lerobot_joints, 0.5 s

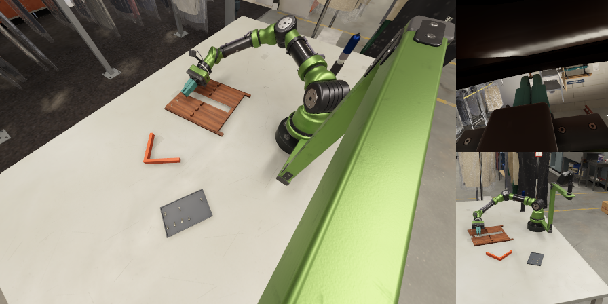R joints 45 82 62 77 -10 64 56, 513 105 49, 5 94 -34, -100 6 1, 6. Camera 19 448 528, 28 -38 -88, -80 -59 0
{"j1.pos": 45.4, "j2.pos": 81.9, "j3.pos": 62.1, "j4.pos": 77.5, "j5.pos": -10.1, "j6.pos": 64.5, "j7.pos": 55.5, "grip.pos": 6}

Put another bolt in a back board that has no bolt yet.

{"j1.pos": 44.5, "j2.pos": 82.2, "j3.pos": 61.9, "j4.pos": 75.8, "j5.pos": -10.4, "j6.pos": 65.5, "j7.pos": 55.3, "grip.pos": 0}
